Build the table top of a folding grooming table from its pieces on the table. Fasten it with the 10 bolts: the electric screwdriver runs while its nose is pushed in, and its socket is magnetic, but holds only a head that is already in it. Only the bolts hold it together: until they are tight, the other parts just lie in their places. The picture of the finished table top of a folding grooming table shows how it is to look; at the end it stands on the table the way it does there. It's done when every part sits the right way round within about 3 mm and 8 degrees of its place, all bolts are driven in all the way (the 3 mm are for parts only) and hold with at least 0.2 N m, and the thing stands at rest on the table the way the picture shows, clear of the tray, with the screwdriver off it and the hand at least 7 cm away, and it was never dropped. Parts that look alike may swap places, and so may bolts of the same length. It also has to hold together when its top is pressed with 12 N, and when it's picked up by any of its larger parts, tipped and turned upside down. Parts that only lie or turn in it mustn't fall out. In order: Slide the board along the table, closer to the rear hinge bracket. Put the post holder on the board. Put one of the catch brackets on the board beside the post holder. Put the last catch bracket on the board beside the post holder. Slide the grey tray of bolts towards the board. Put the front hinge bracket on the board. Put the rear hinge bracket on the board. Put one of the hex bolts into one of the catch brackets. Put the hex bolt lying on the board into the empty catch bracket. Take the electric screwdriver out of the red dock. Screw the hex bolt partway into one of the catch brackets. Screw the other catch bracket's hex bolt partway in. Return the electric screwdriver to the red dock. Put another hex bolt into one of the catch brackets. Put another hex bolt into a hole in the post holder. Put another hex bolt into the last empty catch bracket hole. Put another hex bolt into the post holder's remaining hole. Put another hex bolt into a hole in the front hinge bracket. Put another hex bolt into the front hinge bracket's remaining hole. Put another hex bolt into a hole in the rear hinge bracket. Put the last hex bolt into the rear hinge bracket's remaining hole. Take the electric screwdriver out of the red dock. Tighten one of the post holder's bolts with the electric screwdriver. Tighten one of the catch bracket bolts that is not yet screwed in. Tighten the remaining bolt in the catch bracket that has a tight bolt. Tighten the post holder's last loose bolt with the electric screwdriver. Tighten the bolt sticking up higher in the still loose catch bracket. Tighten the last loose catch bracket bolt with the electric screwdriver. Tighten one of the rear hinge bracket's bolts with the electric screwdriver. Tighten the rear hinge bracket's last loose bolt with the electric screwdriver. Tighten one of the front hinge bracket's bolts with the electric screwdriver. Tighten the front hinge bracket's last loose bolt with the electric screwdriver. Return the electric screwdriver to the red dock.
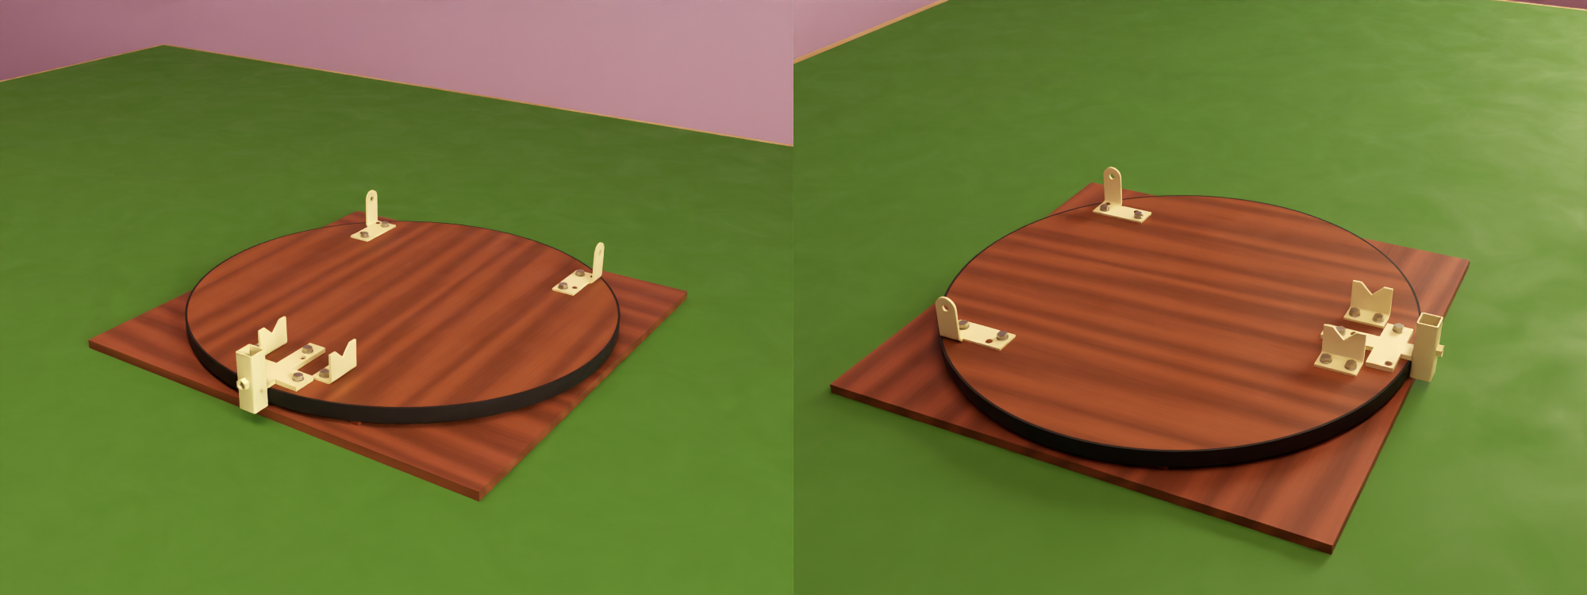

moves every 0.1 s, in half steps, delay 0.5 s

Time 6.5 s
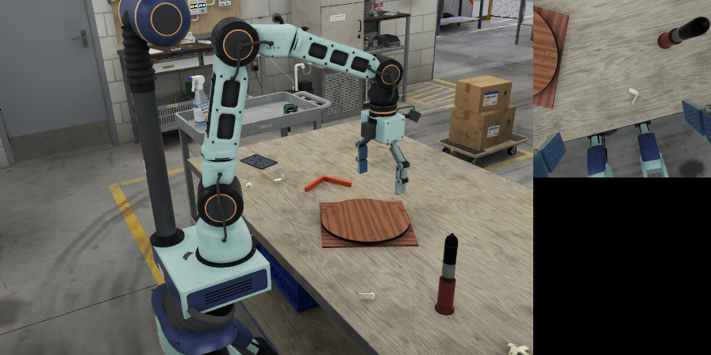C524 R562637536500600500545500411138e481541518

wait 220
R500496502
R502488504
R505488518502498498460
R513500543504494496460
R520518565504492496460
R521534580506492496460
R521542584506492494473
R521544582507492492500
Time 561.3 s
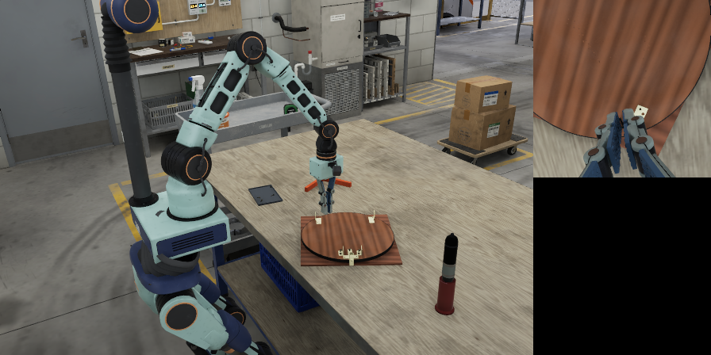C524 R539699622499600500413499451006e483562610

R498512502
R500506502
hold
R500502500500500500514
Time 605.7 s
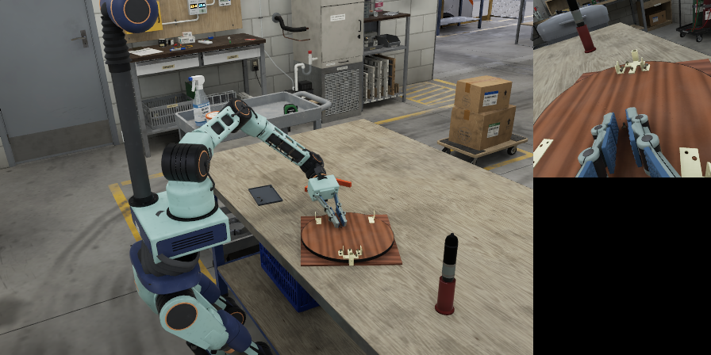C524 R547708615525537410404499473014e465625658

hold
hold
R500500500502500500493
R500500500502500500493
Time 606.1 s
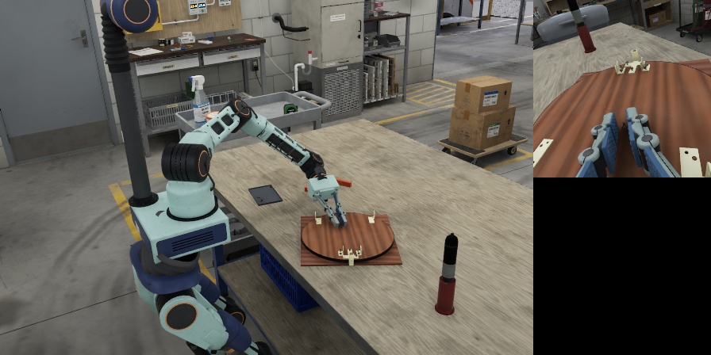C524 R547708615525537410404499473014e465625658

R500500500500500500493
hold
hold
hold
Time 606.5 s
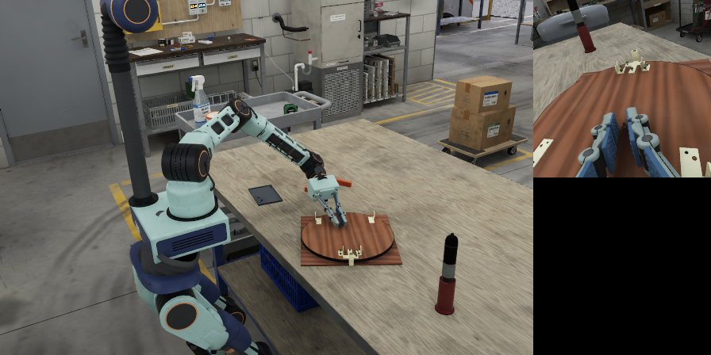C524 R547708615525537410404499473014e465625658

hold
hold
hold
hold
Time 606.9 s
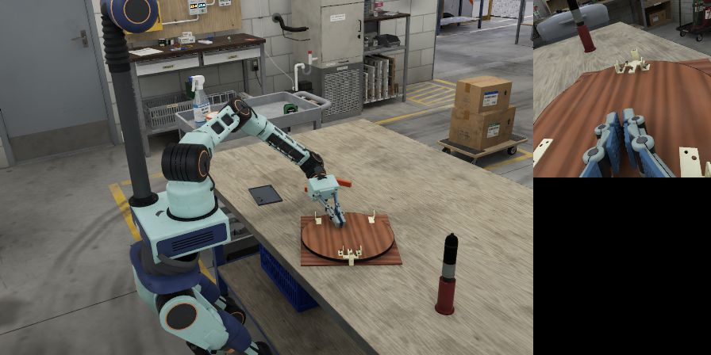C524 R547708615525537411404499473006e465624658

hold
hold
hold
hold
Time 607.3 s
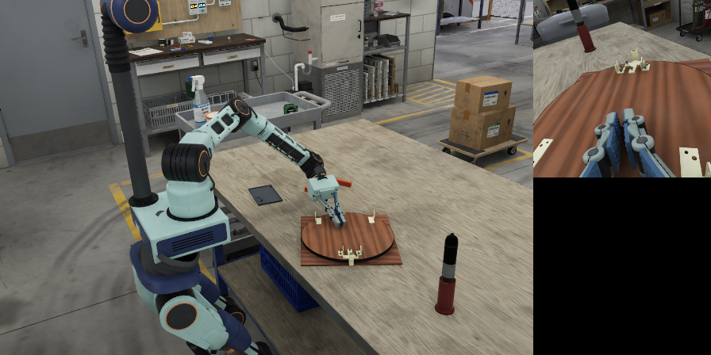C524 R547708615525537411404499473006e465624658

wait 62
R502494500506502496500
R506486500513504491500
R514480501529512482500
R522482501548520473500
R528484500558528468500
R530486502560532468500
R532486500562538472500
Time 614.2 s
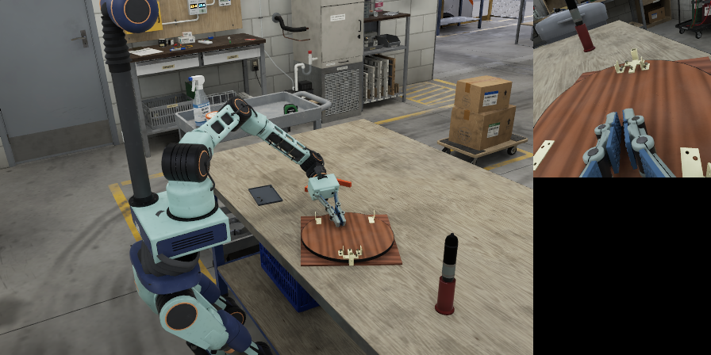C524 R548707615525539412404502474006e465623658

R532488500562542476500
R532490498562546478500
R530494500559546482500
R532494500559550488500
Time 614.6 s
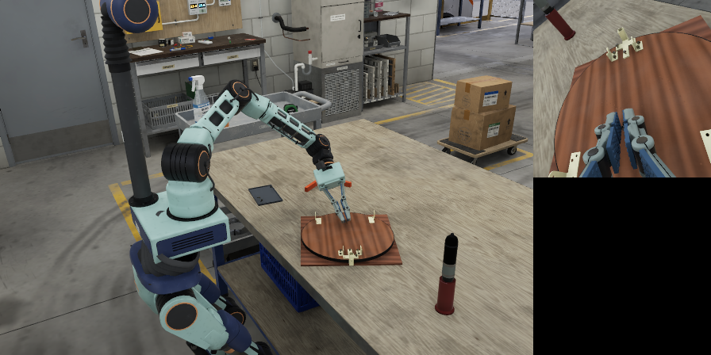C524 R553703616522563426404528495006e467608655

R532494498557550494500
R530494496554550498500
R528496496552550501500
R522496499540538505500
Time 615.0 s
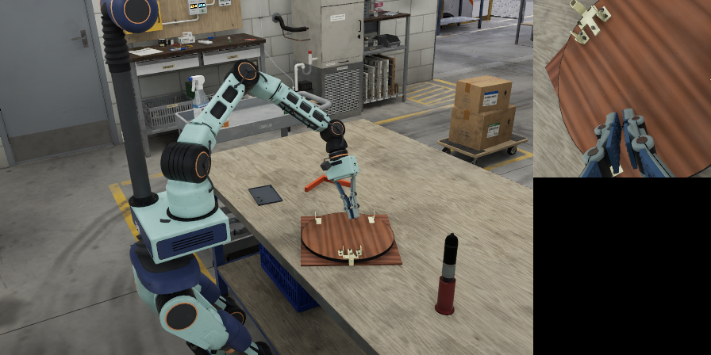C524 R560701616517588455416537540006e475590644

R516498501526524504500
R506500502514512503500
hold
hold
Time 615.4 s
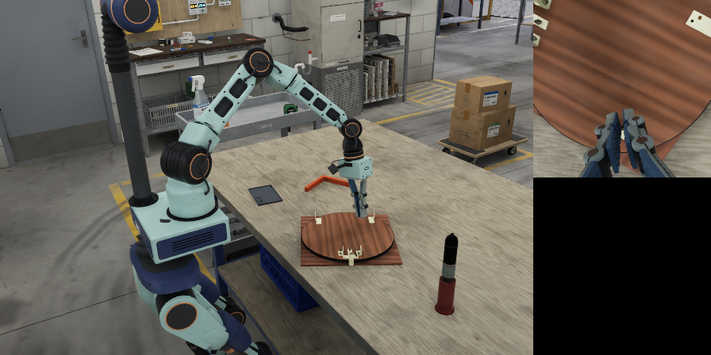C524 R567700616511599489441515579006e487578627

hold
hold
hold
hold
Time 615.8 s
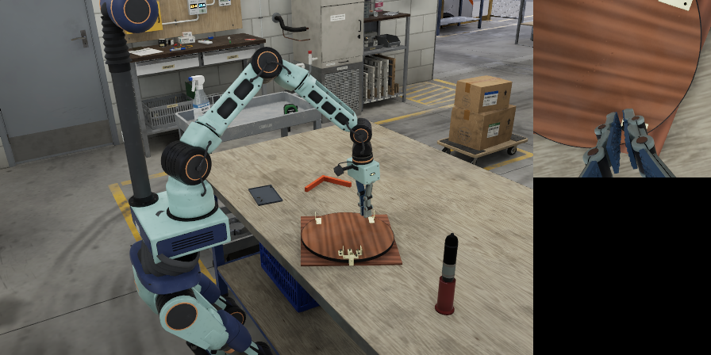C524 R570699616507600504455500589006e494576617

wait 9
R502500500
R506504502
R512510505
R514516507
R514520507
R508520503
R504518500
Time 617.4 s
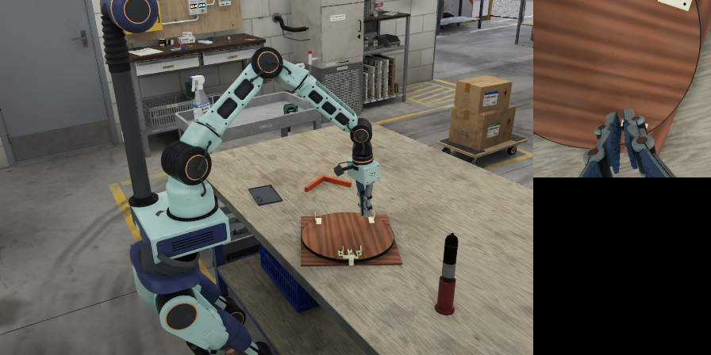C524 R570699616507600504455499589006e494576616

R500512500
R500508500
hold
R500504500
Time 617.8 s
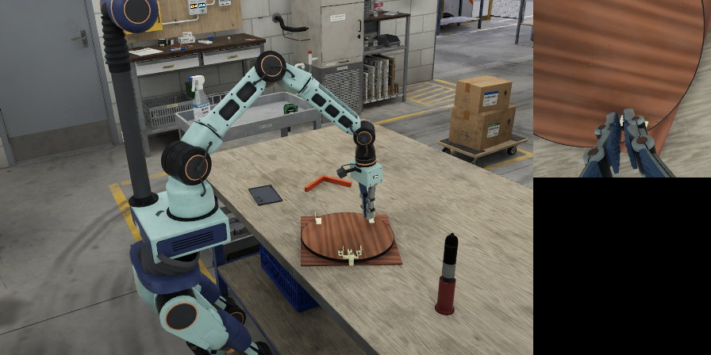C524 R572702617507600504455499589006e496579617

hold
R500502500
hold
hold
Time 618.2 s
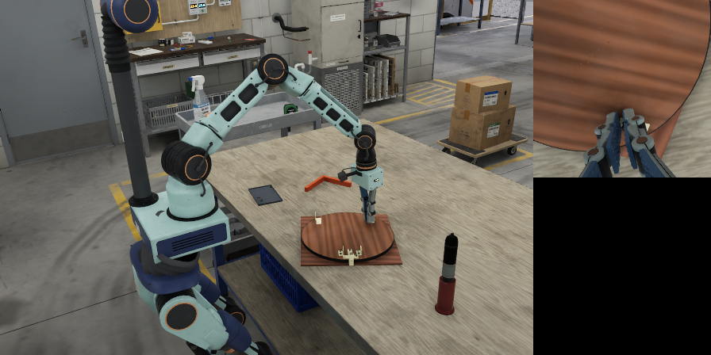C524 R573705617507600504454499589006e498581617

hold
hold
hold
hold
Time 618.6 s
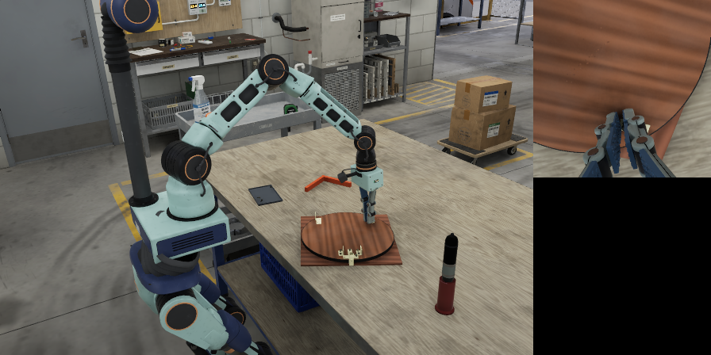C524 R573706617507600504455499589006e498581617

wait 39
R500502500
R500504500
R500504500
hold
R500502500
R500502500500500500506
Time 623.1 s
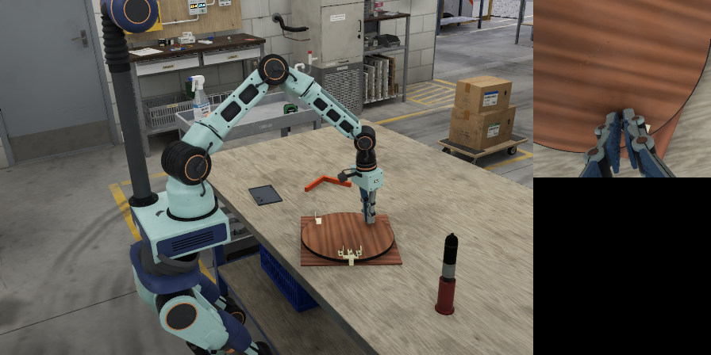C524 R573706617507600504455499589006e498581617

hold
hold
hold
hold
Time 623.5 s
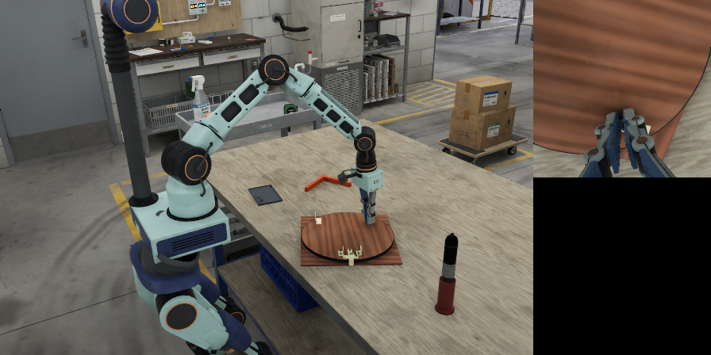C524 R573707617507600504455500589006e498581617

R498496500
R498492500
R500482500
R498476502500498500504
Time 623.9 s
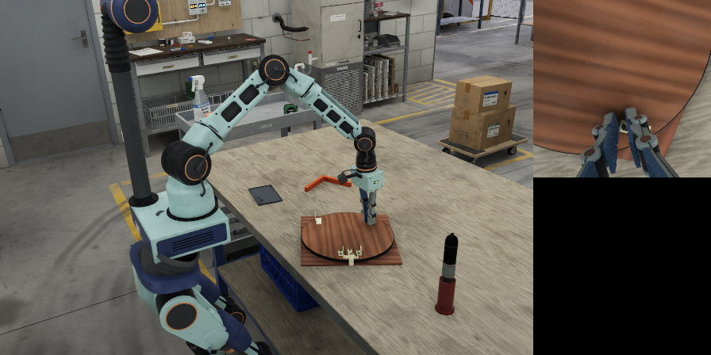C524 R573707617507600504455500589012e498582617

R473476518498492500500
R443484536498484500497
R425494549498480502500
R420500551498478502500
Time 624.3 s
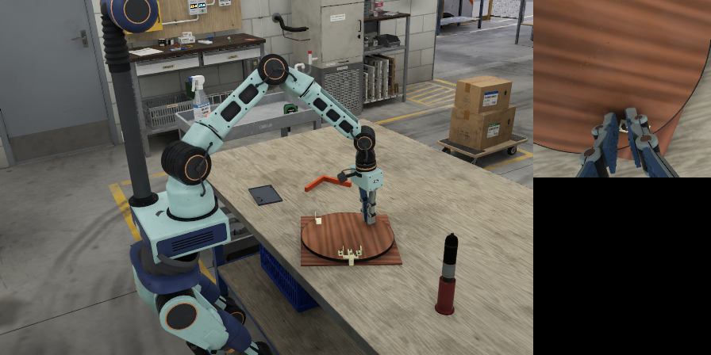C524 R572706617507600504455499589012e498581617

R418500553496478502500
R416498553496478502500
R418500553498478502500
R418502553498478504500
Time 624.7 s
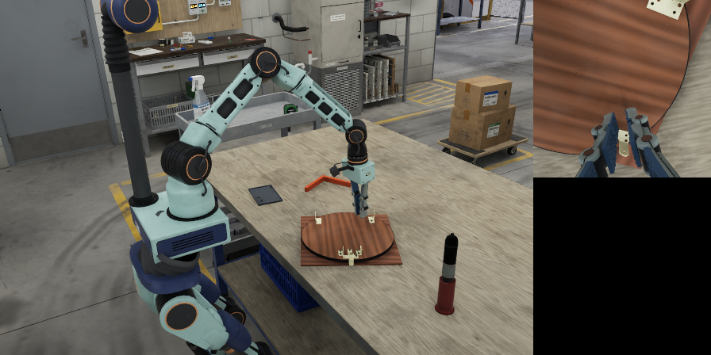C524 R564701622507600504448500585013e492576619

R418502555498478504500
R418502553498478502500
R418500553498478502500e457484507
R419500551498478504500
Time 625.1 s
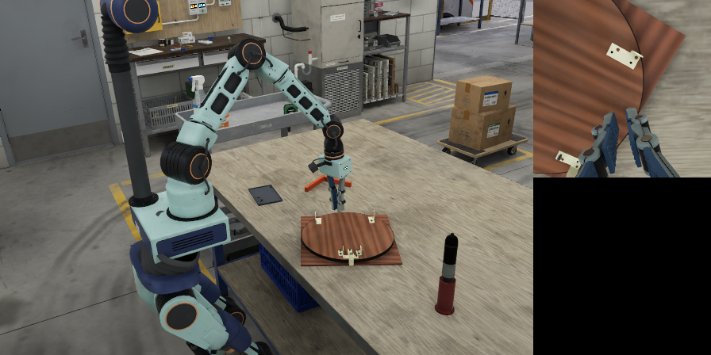C524 R547701634506600503434502575013e481570623

R419500551498478504500
R416500553498476502500
R418500553500478502500
R416502555500478504500
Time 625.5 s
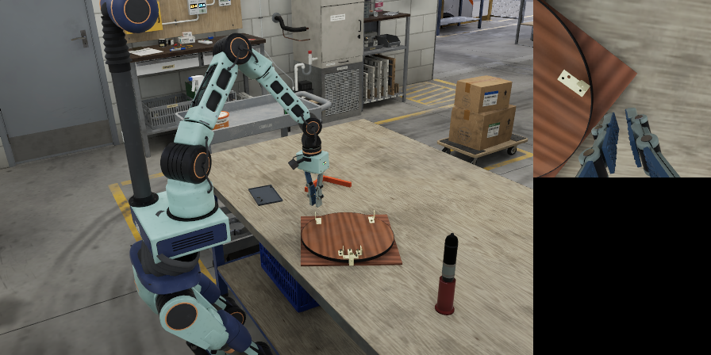C524 R529702645504600502423502563013e470566626

R416502555498478504500
R418502553498478502500
R420500551500478502500
R429500547500480502500
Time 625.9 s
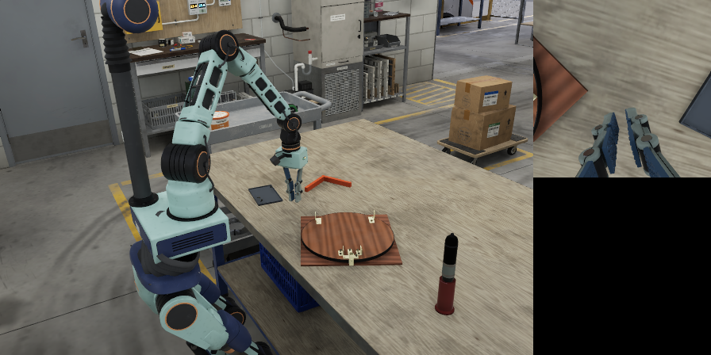C524 R511702656503600501413502549013e461563628

R448500535500486502500
R465502522500490502500
R483500511
hold
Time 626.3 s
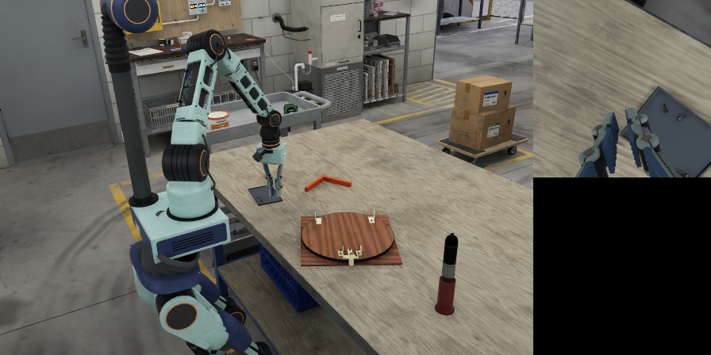C524 R493702668501600500406501534013e451563631

R500500500
hold
hold
hold
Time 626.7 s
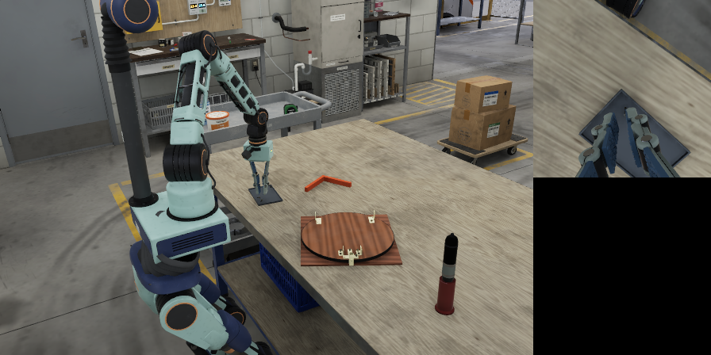C524 R482702675500600500403500524013e445563633

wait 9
R500502500500500500497
R500510502
R502520506
R501532510
R501536510
R501530508
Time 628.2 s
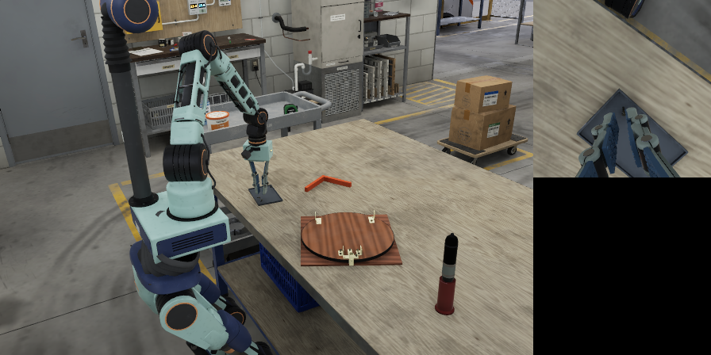C524 R482702675500600500403500525013e445563633

R500520502
R498510500
R498506500
hold
